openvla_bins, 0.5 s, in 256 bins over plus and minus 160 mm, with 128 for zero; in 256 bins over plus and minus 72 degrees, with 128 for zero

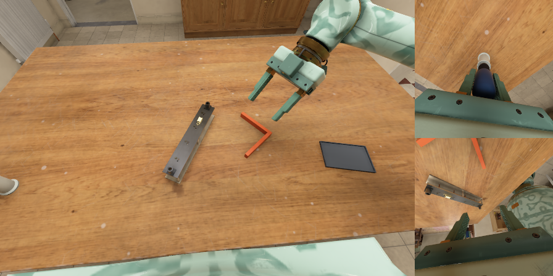R 140 -79 422, -54 73 42, 58 69 -44, 70. L -586 67 391, 0 53 85, 58 69 -44, 37. Base. Camera 513, 0 -54 -84

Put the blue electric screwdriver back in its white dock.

128 128 128 128 128 128 162 128 128 129 128 128 128 143 128 128 128
